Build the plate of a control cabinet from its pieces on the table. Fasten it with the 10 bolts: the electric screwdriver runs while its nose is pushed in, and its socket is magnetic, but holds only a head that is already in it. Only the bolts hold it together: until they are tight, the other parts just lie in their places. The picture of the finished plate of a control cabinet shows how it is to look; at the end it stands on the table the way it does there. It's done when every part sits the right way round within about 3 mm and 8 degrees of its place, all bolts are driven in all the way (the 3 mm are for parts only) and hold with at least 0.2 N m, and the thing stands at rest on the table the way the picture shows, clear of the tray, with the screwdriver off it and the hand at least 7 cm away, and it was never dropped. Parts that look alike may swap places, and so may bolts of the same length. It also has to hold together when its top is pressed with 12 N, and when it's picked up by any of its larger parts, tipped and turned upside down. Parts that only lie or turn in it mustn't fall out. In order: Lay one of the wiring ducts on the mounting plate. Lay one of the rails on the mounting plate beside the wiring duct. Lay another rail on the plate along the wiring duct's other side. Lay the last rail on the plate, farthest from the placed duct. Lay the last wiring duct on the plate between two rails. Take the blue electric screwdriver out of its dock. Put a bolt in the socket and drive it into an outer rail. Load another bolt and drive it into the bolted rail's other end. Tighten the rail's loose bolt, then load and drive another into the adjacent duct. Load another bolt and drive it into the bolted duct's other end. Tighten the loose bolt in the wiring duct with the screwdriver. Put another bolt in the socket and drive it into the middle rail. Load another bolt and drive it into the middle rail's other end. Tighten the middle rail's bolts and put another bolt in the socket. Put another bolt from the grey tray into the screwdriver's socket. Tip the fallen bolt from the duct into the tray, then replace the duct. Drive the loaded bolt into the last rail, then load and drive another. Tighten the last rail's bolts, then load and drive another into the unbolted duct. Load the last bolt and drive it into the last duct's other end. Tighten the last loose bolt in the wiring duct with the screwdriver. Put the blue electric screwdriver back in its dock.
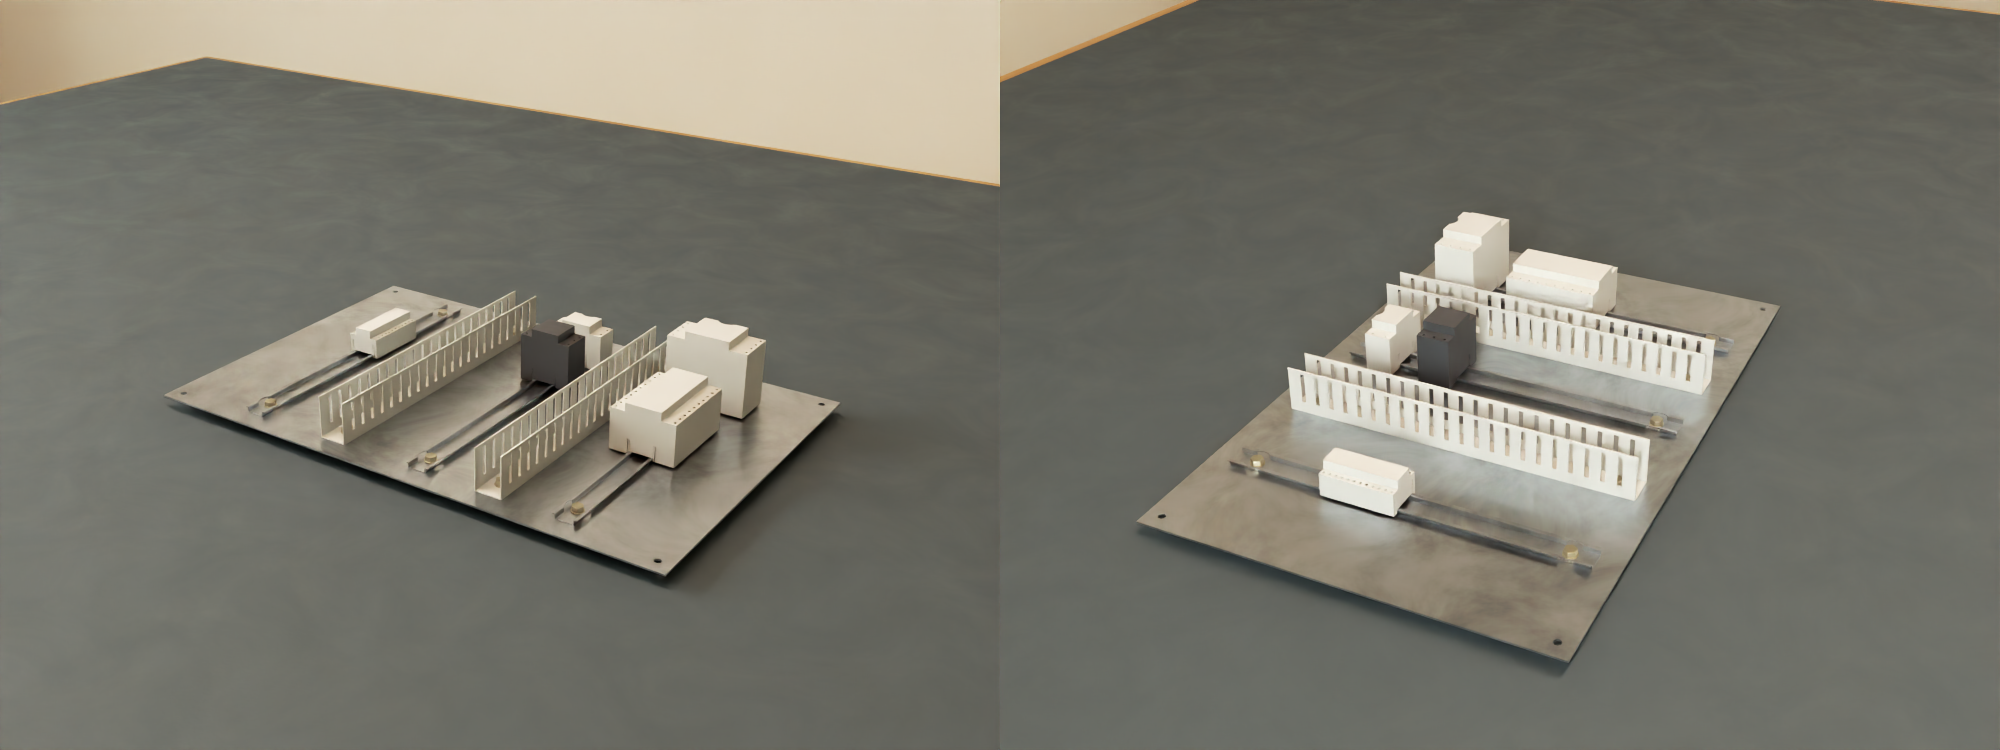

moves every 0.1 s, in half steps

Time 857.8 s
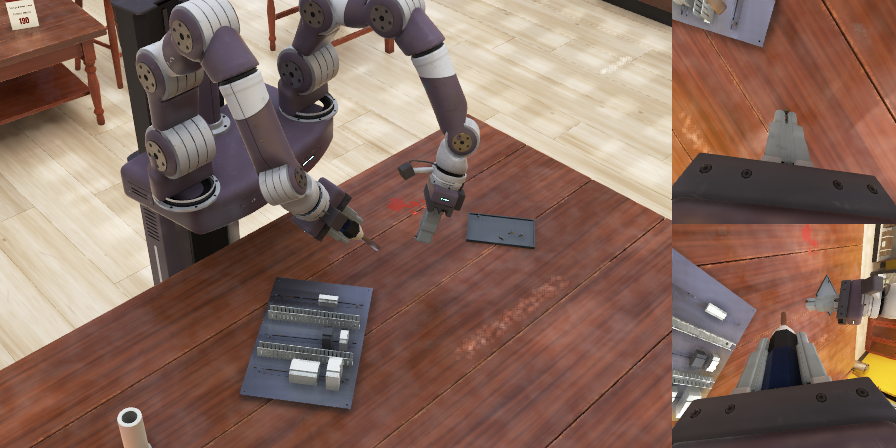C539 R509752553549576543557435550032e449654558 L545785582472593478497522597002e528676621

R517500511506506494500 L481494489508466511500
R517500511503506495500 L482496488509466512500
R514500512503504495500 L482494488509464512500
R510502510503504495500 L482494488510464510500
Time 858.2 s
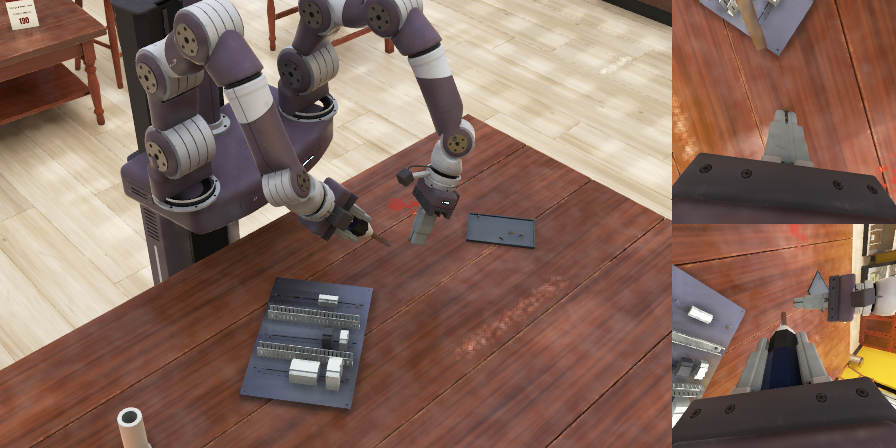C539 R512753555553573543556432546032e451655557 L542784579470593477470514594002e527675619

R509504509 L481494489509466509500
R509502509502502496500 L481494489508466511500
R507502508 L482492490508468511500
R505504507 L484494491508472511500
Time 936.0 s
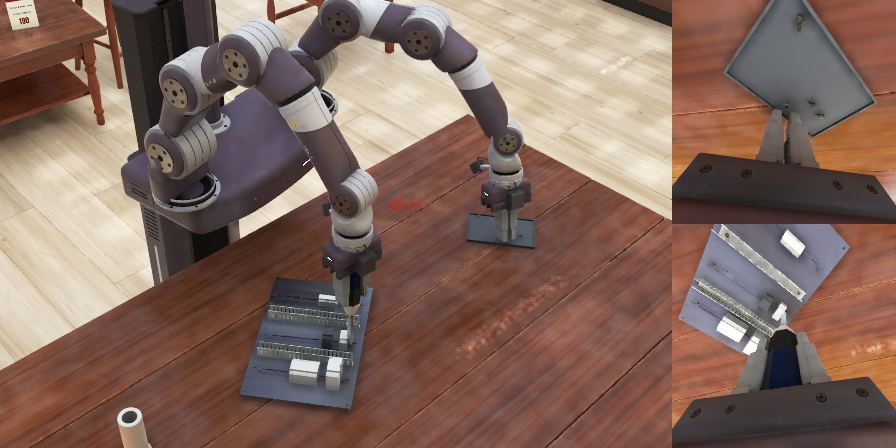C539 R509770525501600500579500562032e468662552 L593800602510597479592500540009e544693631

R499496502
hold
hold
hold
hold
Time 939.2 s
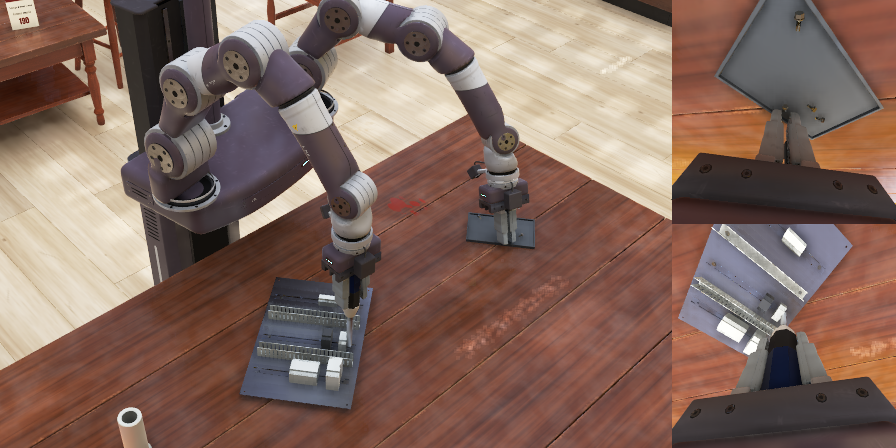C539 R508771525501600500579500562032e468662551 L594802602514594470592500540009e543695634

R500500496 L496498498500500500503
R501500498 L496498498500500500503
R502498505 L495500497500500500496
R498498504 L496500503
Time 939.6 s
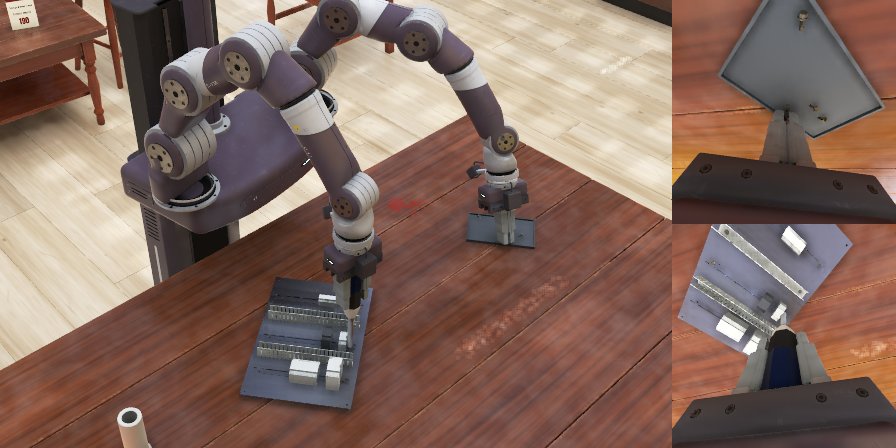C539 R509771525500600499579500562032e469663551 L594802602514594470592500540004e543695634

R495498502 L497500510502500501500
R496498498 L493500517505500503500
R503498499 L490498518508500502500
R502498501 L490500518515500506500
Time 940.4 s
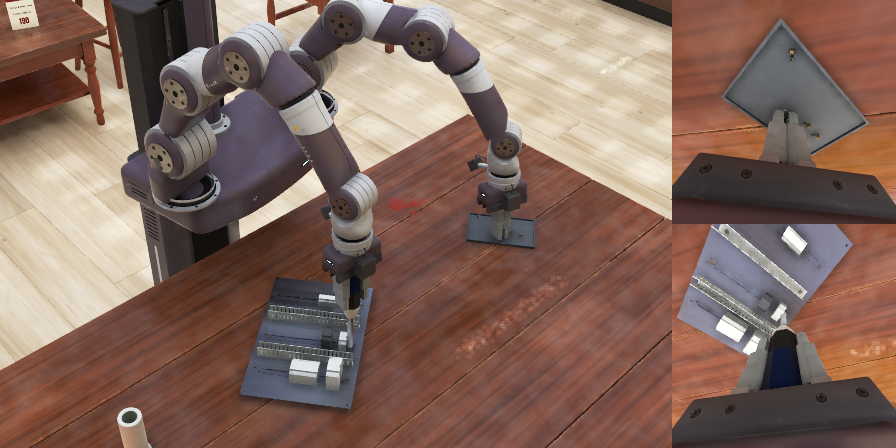C539 R509771524501600500579499562032e469663551 L591803608505599489592499540004e545693630

hold
L497498501
hold
hold
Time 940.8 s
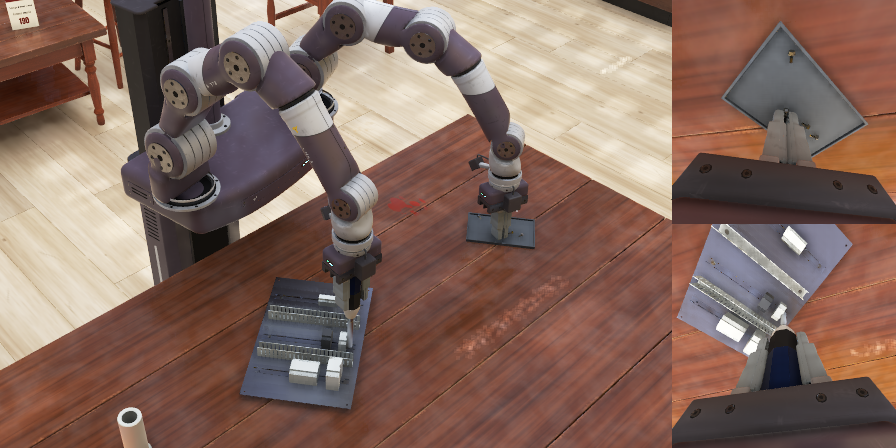C539 R508771524501600500579499562032e469663551 L591803608504600491592500540004e546694630

hold
R498500499
L497502501
R499502502
R499504502
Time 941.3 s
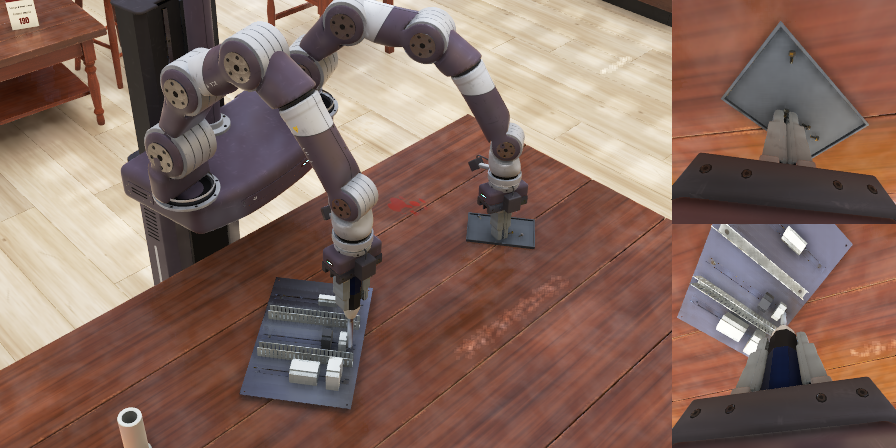C539 R509771524500600500579499562032e469663551 L591803608504600491592500540004e546694629

R499506502
R499508502
hold
hold
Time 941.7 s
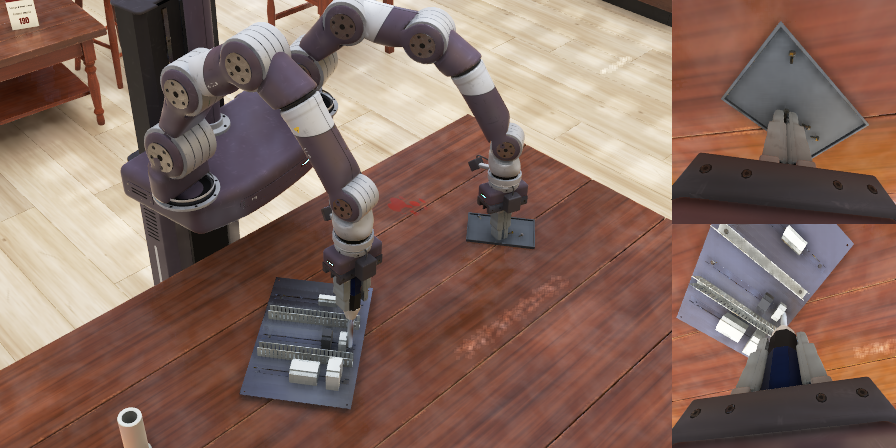C539 R509772524500600500579500562032e469663551 L591803608504600491592500540004e546694629

hold
hold
hold
hold
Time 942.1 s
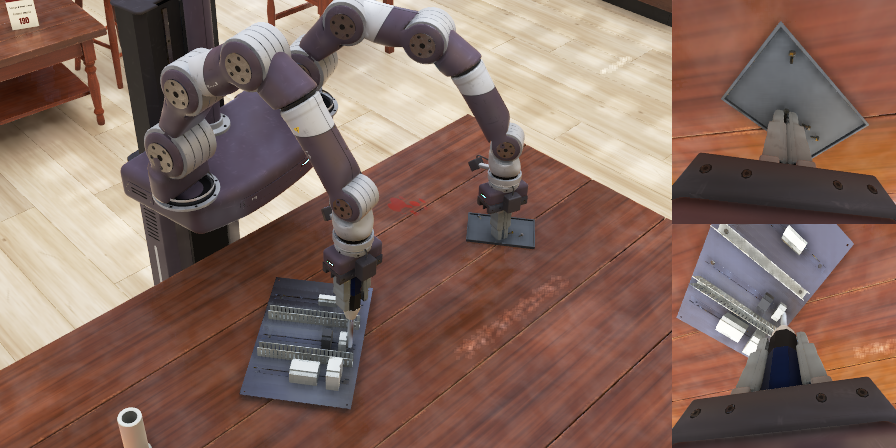C539 R509772524500600500579500562032e469663551 L591803608504600491592500540004e546694629

hold
R499506502
hold
hold
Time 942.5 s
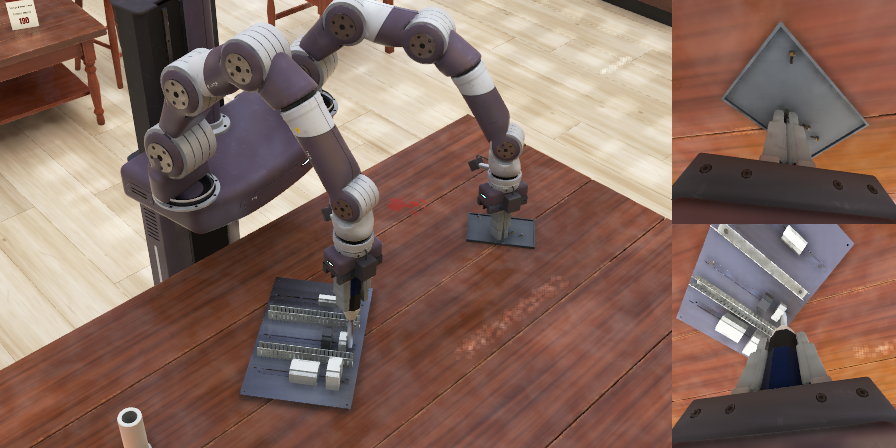C539 R509772524500600500579500562032e469663551 L591803608504600491592500540004e546694629

hold
R499502502
R499498502
R500496500
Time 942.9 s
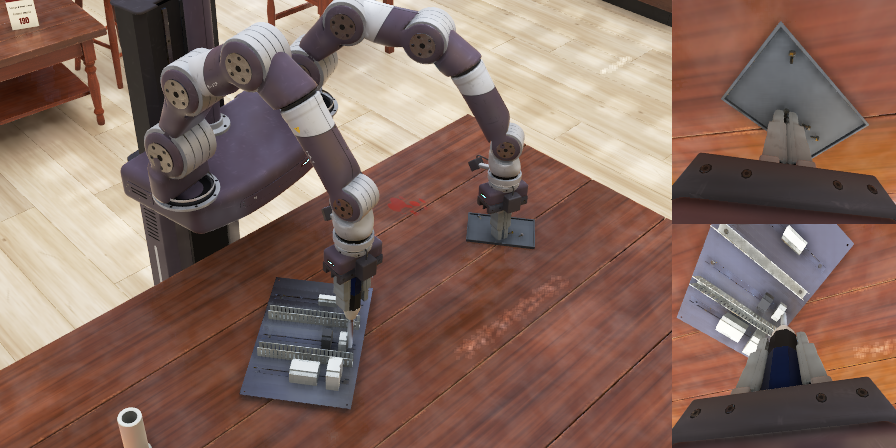C539 R509771524500600500579500562032e469663551 L591803608504600491592500540004e546694629

R500496500
hold
hold
hold
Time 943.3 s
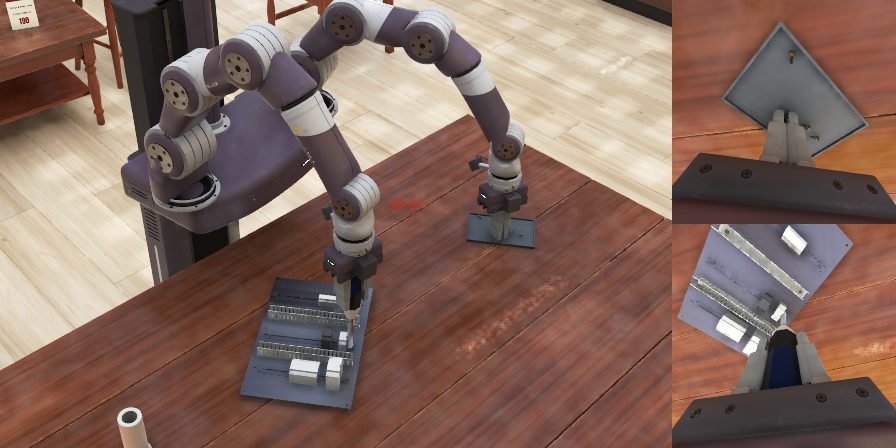C539 R509771524500600500579500562032e469663551 L591803608504600491592500540004e546694629

hold
hold
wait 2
R499500502
R499504502 L499498502500500500495
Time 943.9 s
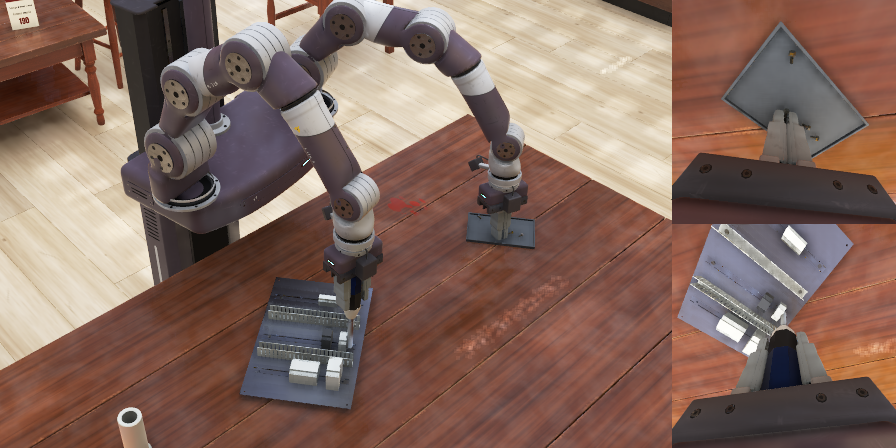C539 R509771524500600500579500562032e469663551 L591803608504600491592500540004e546694629

R499506502
R500506500
R497506501 L498496499
L497494501
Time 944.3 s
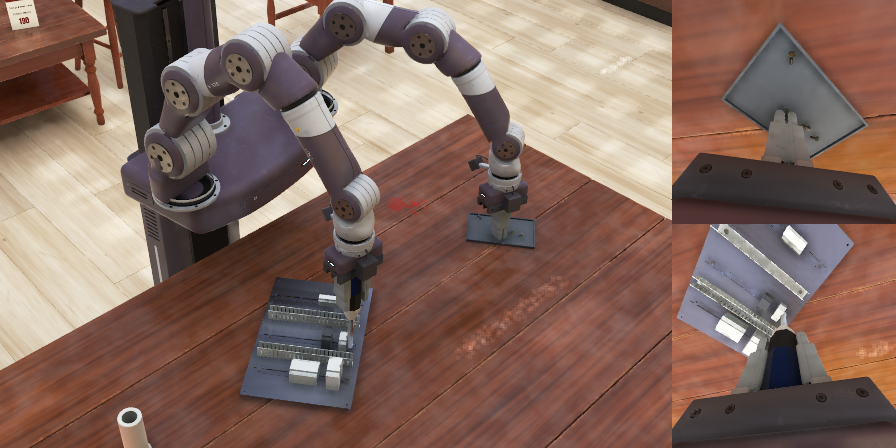C539 R509772524500600500579500562032e469663551 L591803608504600491592500540002e546694630

L497484501
L499474502
L500466500
R499506502 L498464499
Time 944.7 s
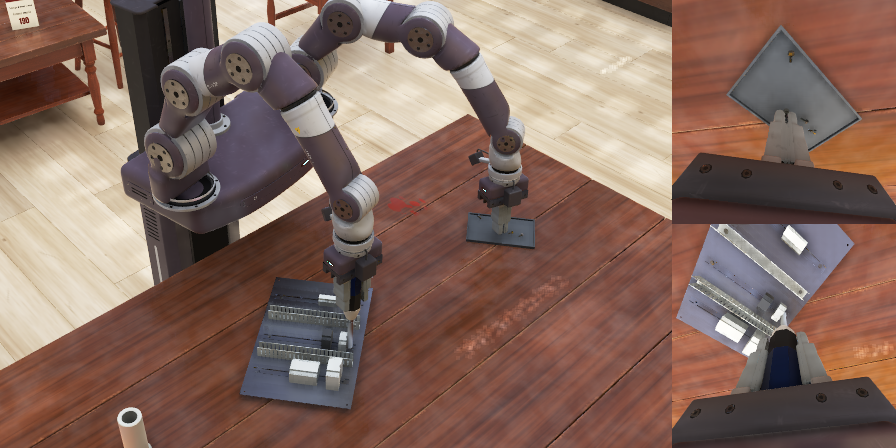C539 R509772524500600500579500562032e469663551 L591799608504600491592500540002e545691630

L498474499
L499488502500500500500
hold
hold
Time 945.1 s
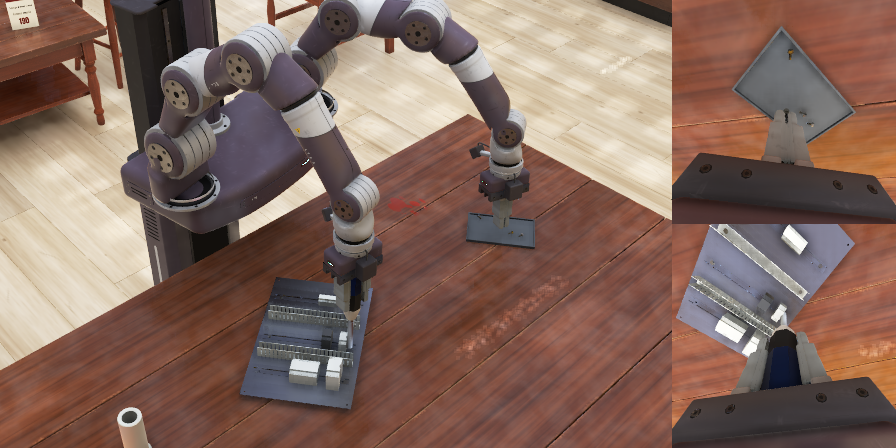C539 R509772525500600499579500562032e470664551 L591796608504600491592500540002e544688631

L498500499
hold
hold
hold
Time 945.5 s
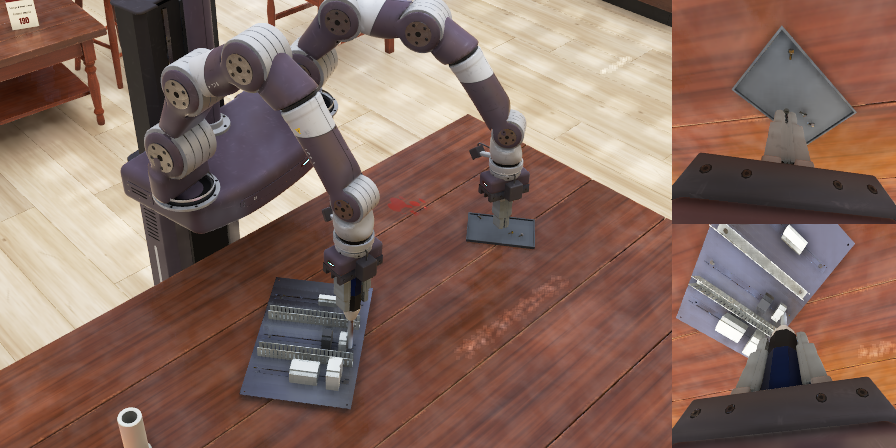C539 R509772525500600499579500562032e470664551 L591796608504600491592500540002e544688630

R499506502
hold
hold
R497504501
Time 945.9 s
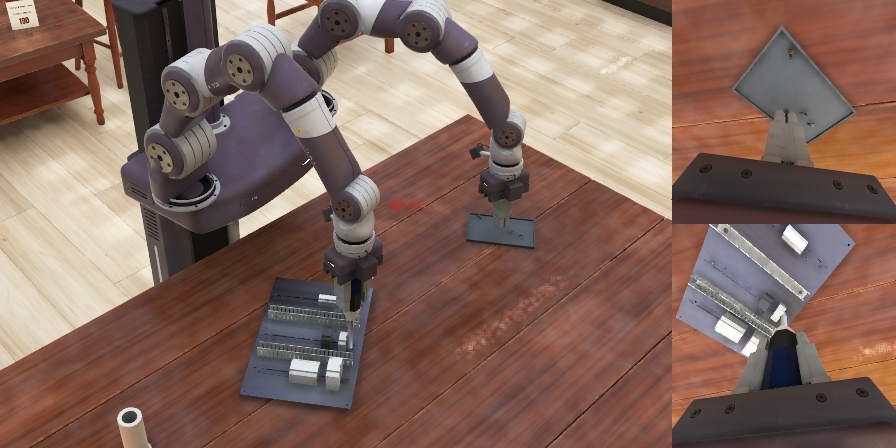C539 R509772525500600499578501563033e470664551 L591796608504600491592500540002e544688630

hold
R498504499
hold
hold
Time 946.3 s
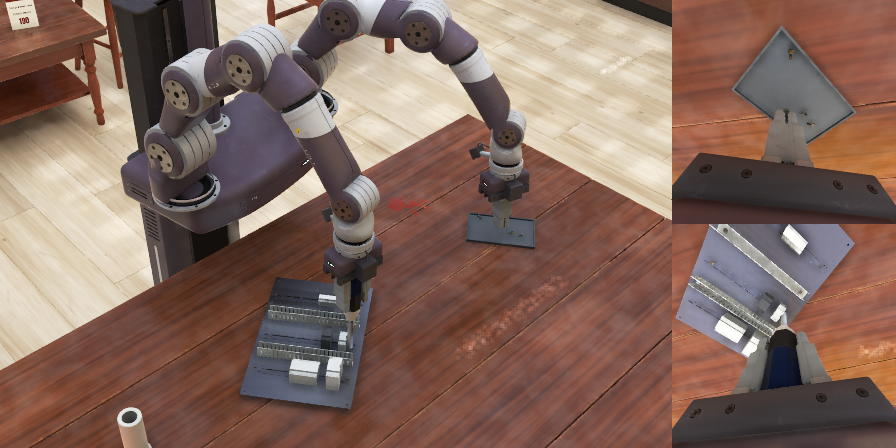C539 R509772524500600500579500562033e470664551 L591796608504600491592500540002e544688630

hold
R499506502
hold
hold
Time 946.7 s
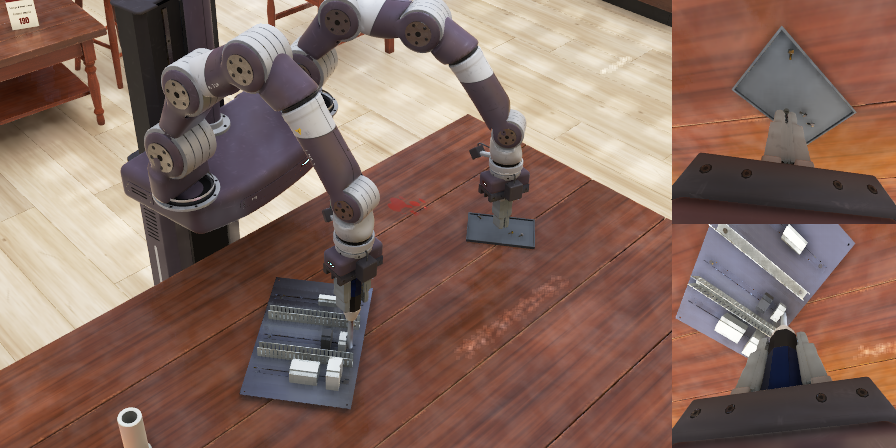C539 R509772525500600499579500562033e470664551 L591796608504600491592500540002e544688630

hold
hold
hold
hold
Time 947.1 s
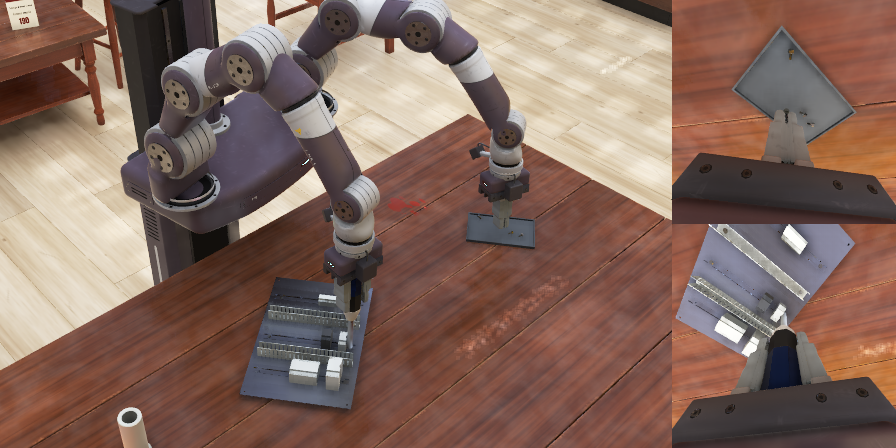C539 R509772525500600499579500562033e470664551 L591796608504600491592500540002e544688630

hold
hold
hold
hold
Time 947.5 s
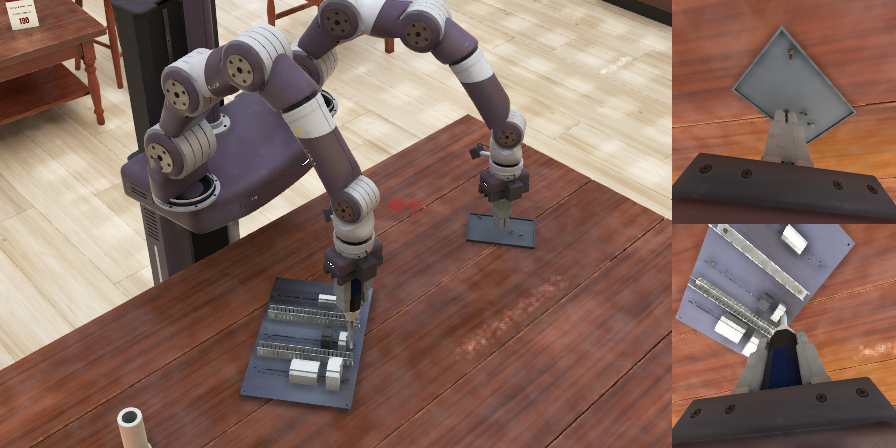C539 R509772525500600499579500562033e470664551 L591796608504600491592500540002e544688630

hold
hold
hold
hold
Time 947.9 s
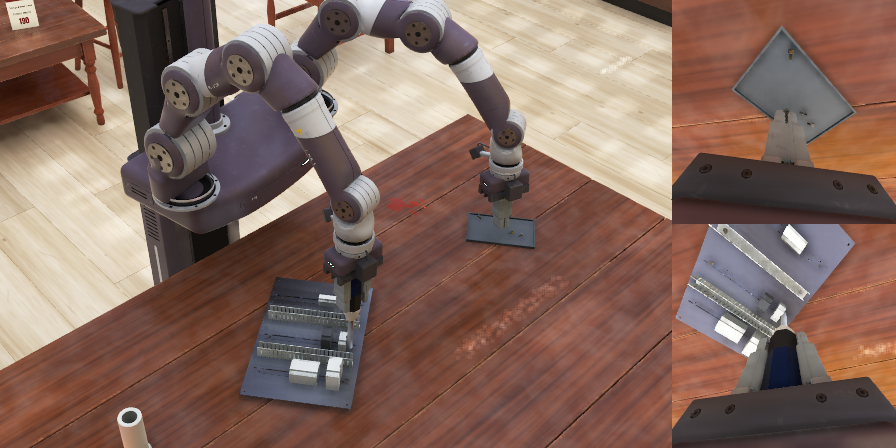C539 R509772525500600499579500562033e470664551 L591796608504600491592500540002e544688630

hold
hold
hold
hold
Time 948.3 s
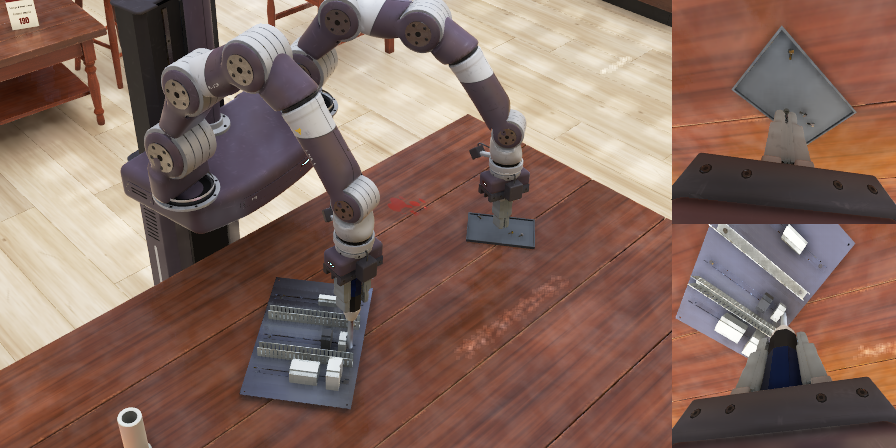C539 R509772525500600499579500562033e470664551 L591796608504600491592500540002e544688630

hold
hold
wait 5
R497504501
R497496501
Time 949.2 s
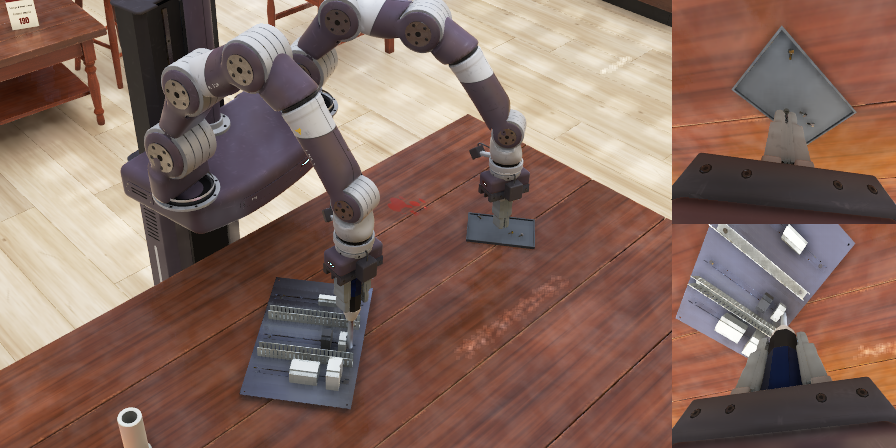C539 R509772524500600499579500562033e470664551 L591796608504600491592500540002e544688630

R497486501
R495470502
R492448502
R476442507
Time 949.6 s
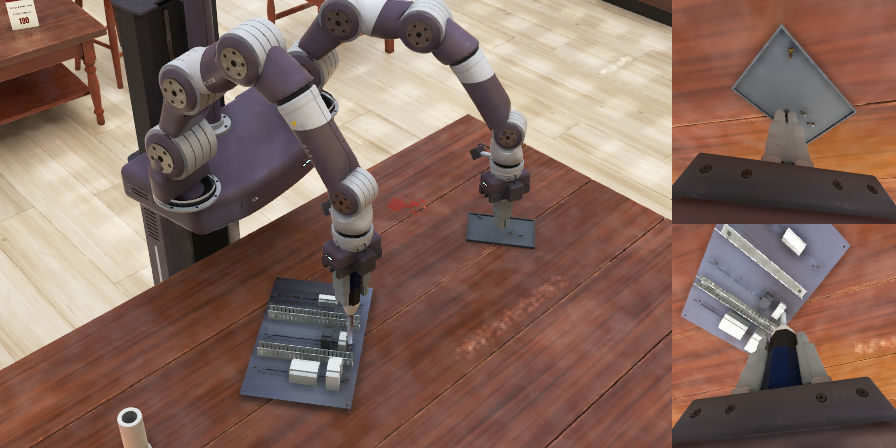C539 R508767525501600500579500562033e466660553 L591796608504600491592500540002e544688631

R456452510
R430470512
R410486514
R397494517
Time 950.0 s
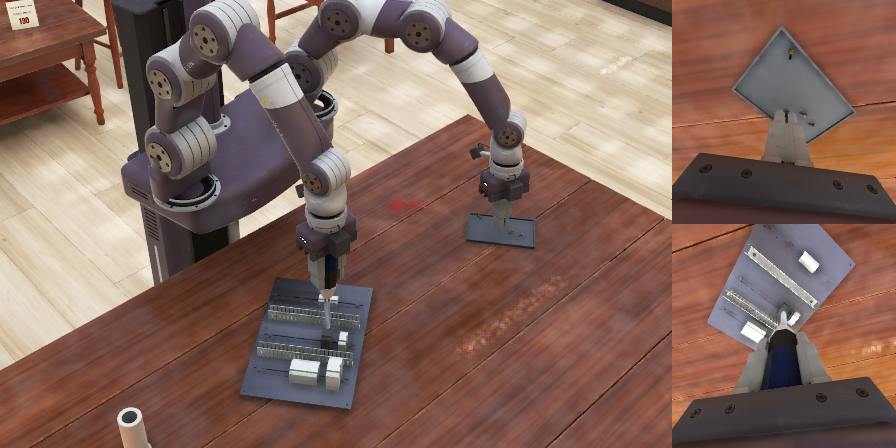C539 R495760527502600499579499562033e455654557 L591796608504600491592500540002e544688631

R393494516
R400498516
R414508512
R439522508
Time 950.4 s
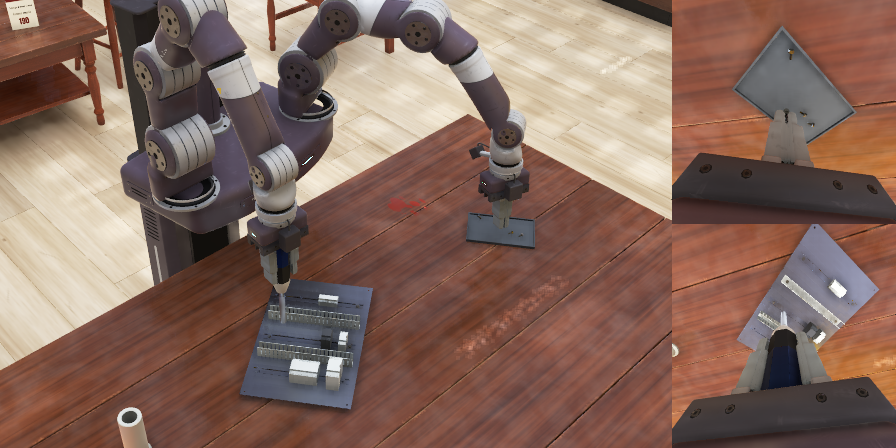C539 R475761530502600500579499562033e444650562 L591796608504600491592500540002e544688631

R466530504
R485530503
R493522501
R496510503
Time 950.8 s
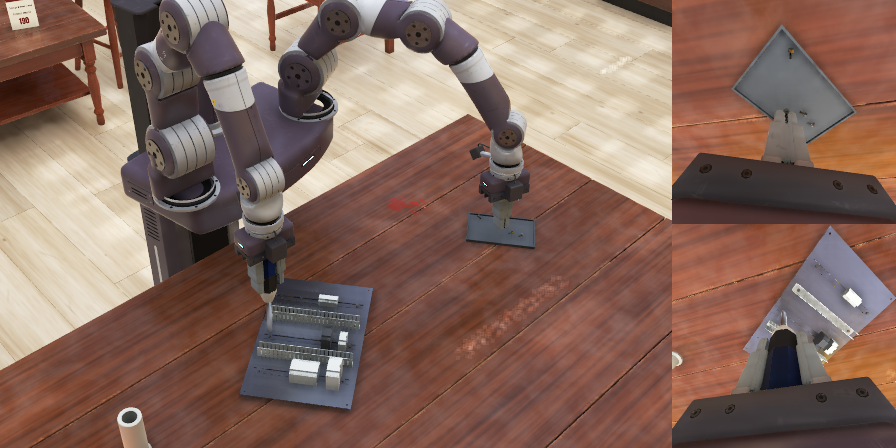C539 R471767530501600500579500562032e445652559 L591796608504600491592500540002e544688630

hold
hold
hold
hold
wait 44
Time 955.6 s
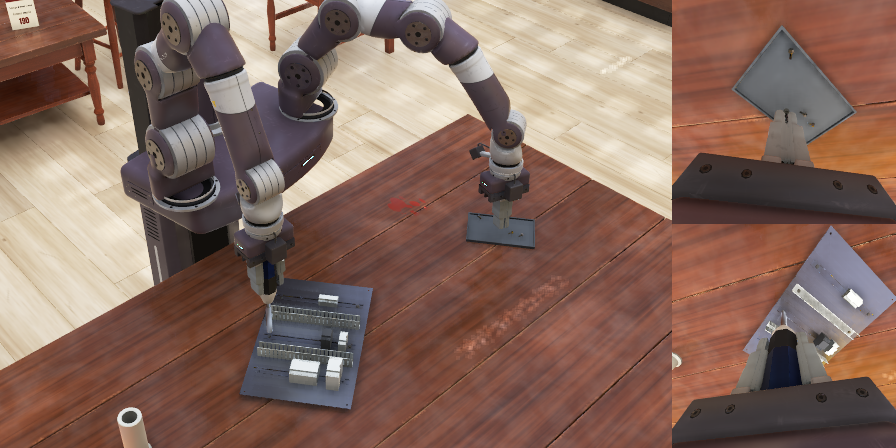C539 R471768531501600500579500562032e445652559 L591796608504600491592500540002e544688630

R498500499
R498504499
R497506501
R497506501
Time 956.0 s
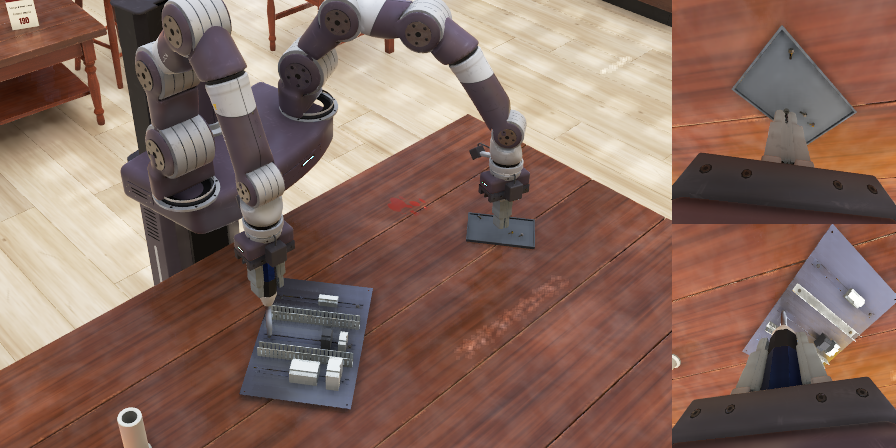C539 R471769530501600500579500562032e446653558 L591796608504600491592500540002e544688630

R496506503
R499506502
R499504502
R499504502
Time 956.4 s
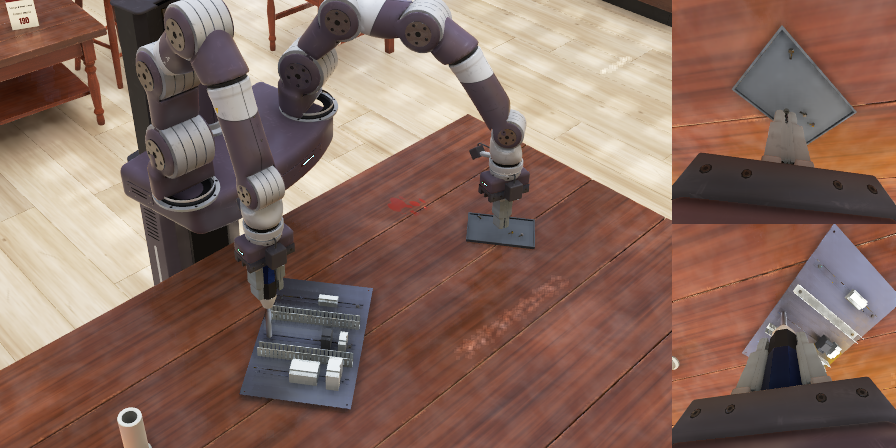C539 R470771531500600500579500562032e447653557 L591796608504600491592500540002e544688630

R499504502
R497504501
R497504501
R499504502
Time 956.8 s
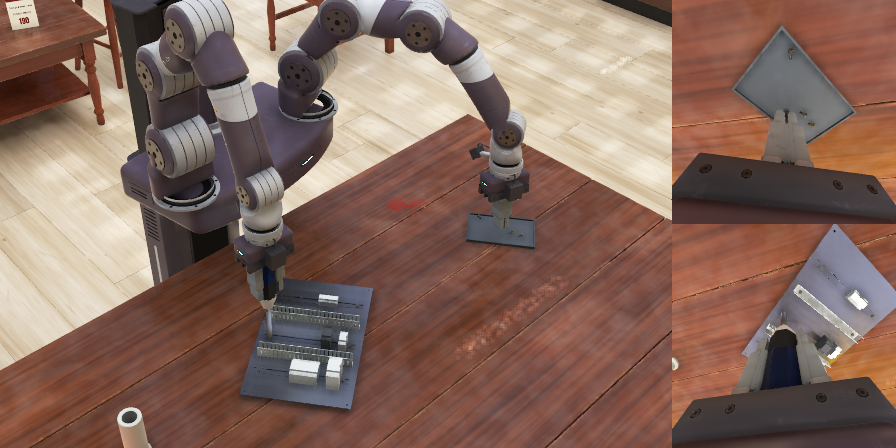C539 R470771531501600500579500562032e447654557 L591796608504600491592500540002e544689630

R499504502
R499506502
hold
hold
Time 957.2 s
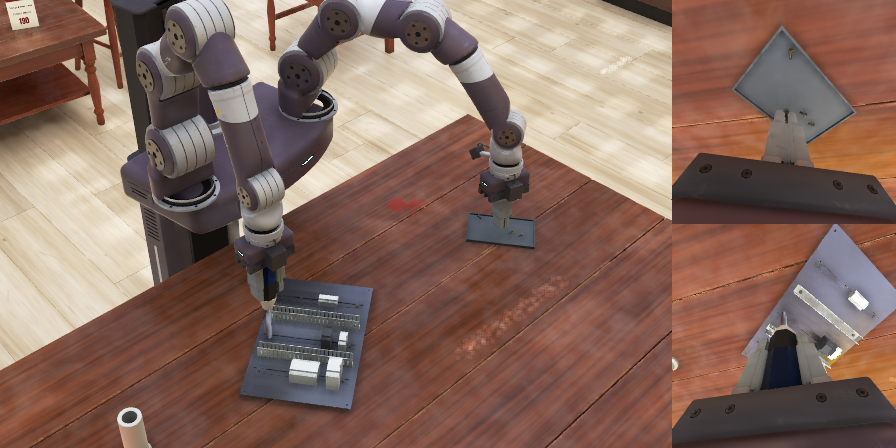C539 R470772531500600499578500562032e448654557 L591796608504600491592500540002e544689630

hold
hold
R497504501
hold
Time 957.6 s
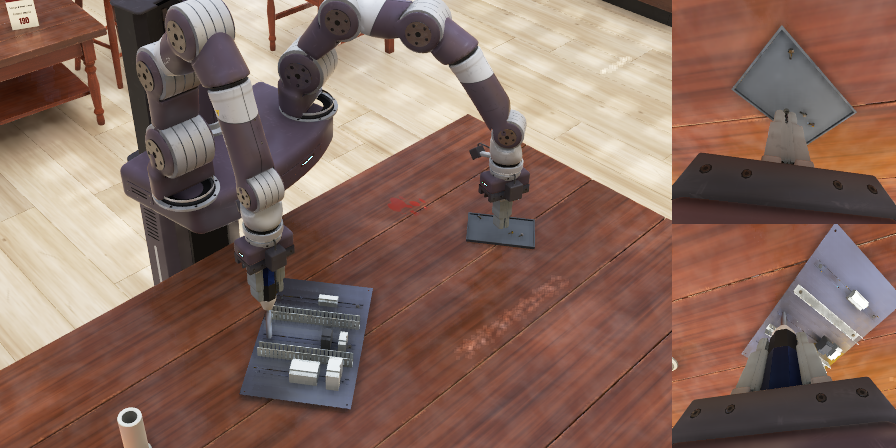C539 R470772531500600499578500562032e448654556 L591796608504600491592500540002e544689630

hold
R497504501
hold
hold
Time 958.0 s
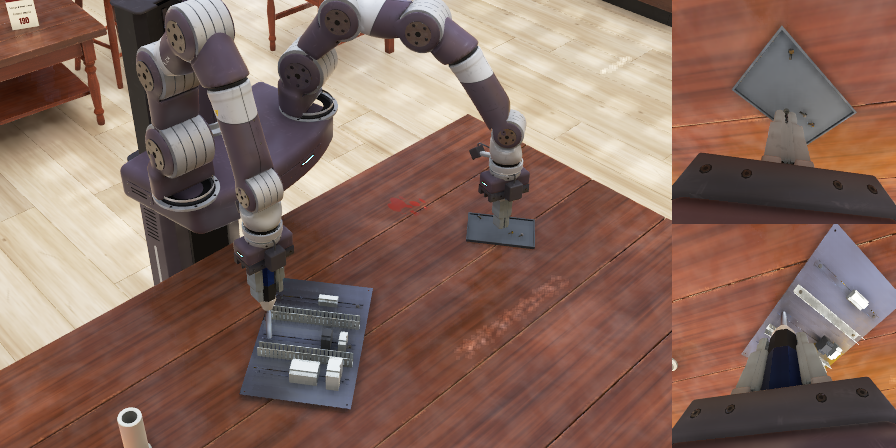C539 R470772530501600500579500562032e448654556 L591796608504600491592500540002e544689630

hold
hold
R497504501
R497498501
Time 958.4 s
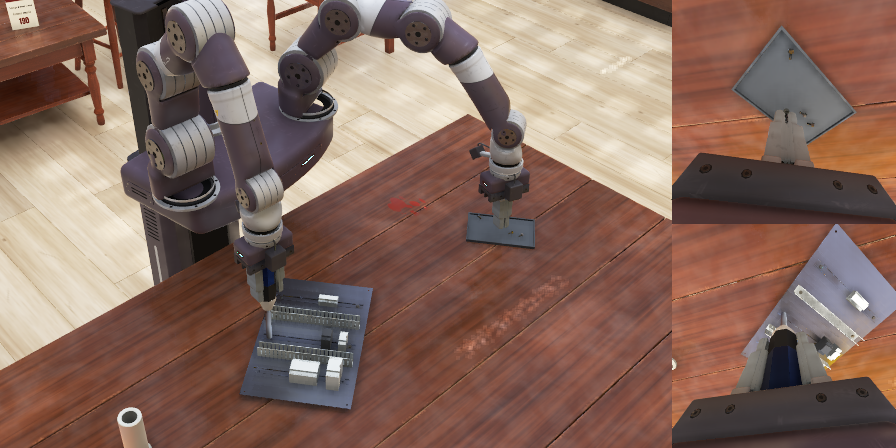C539 R470772531501600500578500563033e448654556 L591796608504600491592500540002e544688630

R498496499
hold
hold
hold
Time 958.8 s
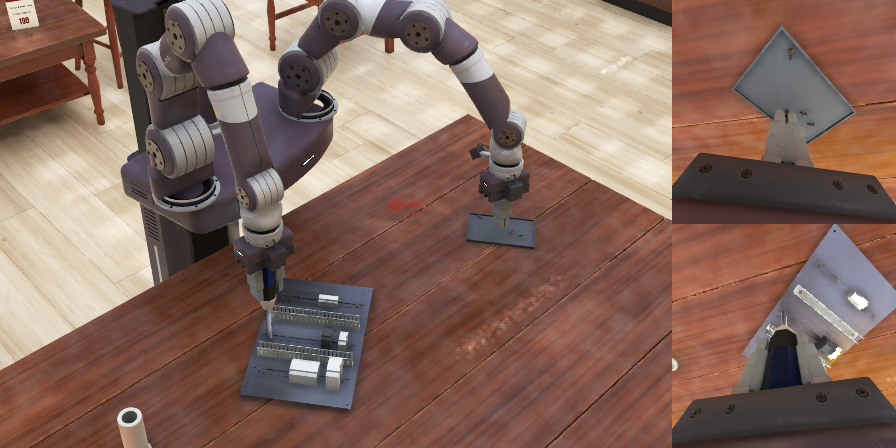C539 R470772530501600500579500562033e447654556 L591796608504600491592500540002e544688630

hold
hold
R499498502
R499492502
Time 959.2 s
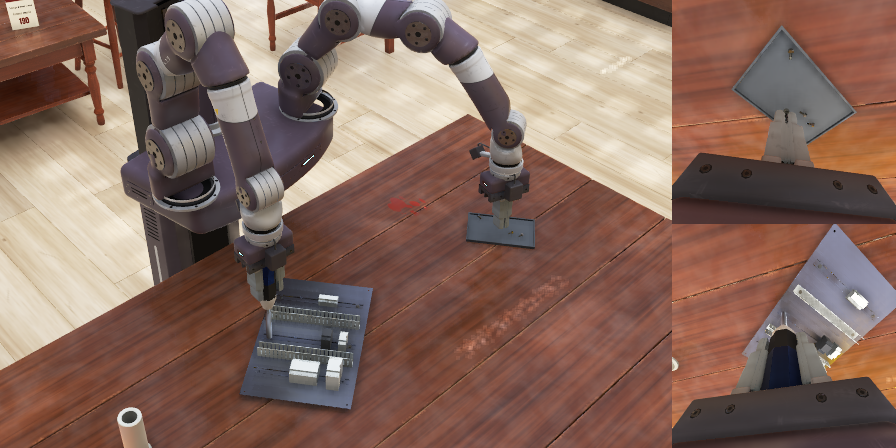C539 R470772531500600500579500562033e447654557 L591796608504600491592500540002e544688630

R499486502
R499480502
R499482502
R497490501
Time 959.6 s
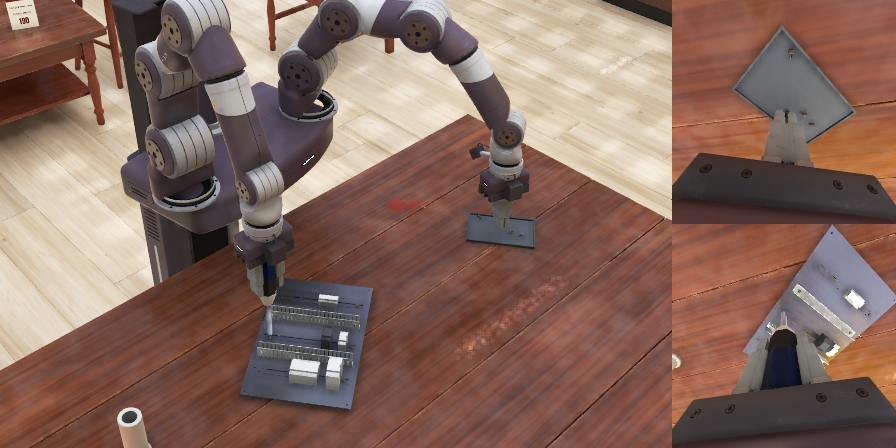C539 R470769531501600499579500562032e446652559 L591796608504600491592500540002e544688630

hold
hold
hold
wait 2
Re493510508
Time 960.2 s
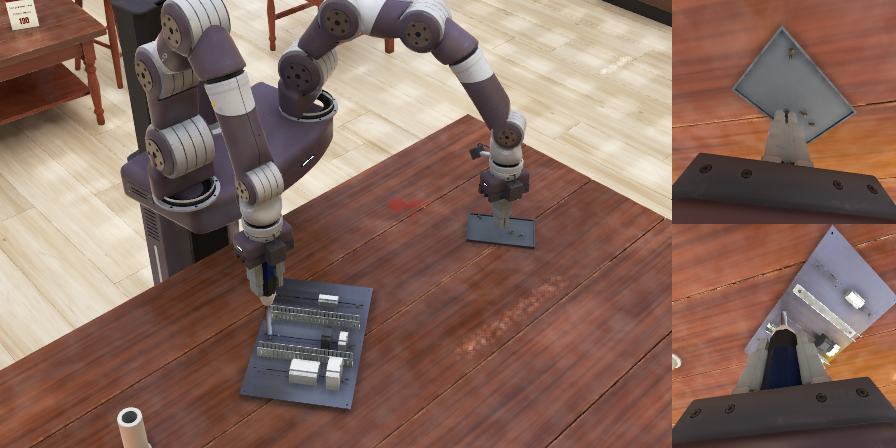C539 R470769531501600500579500562032e446652559 L591796608504600491592500540002e544688630

Re487516516
Re485518519 Le503500499
hold
hold
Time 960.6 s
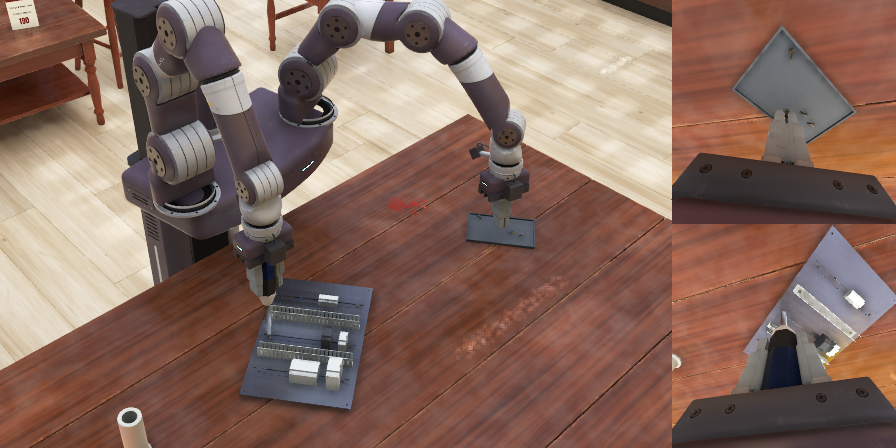C539 R470769531501600500579500562032e443655562 L591796608504600491592500540002e544688631

hold
hold
hold
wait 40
R499500502
